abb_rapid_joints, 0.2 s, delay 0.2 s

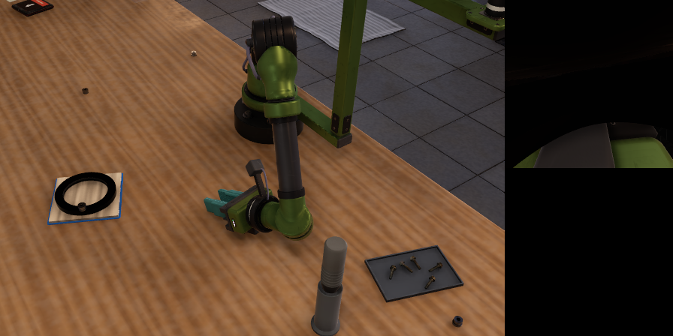R joints -54 57 8 95 -79 114 -52, 262 188 22, 17 -91 -38, 98 19 0, 27. Camera 685 932 802, -44 -64 -63, -83 56 0
MoveAbsJ [-54.0,56.9,7.5,95.1,-79.4,114.2,-52.1], vmax, fine, tool0;
g_MoveTo 27.4;

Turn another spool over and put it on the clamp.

MoveAbsJ [-49.8,52.1,11.4,99.3,-76.1,106.5,-47.5], vmax, fine, tool0;
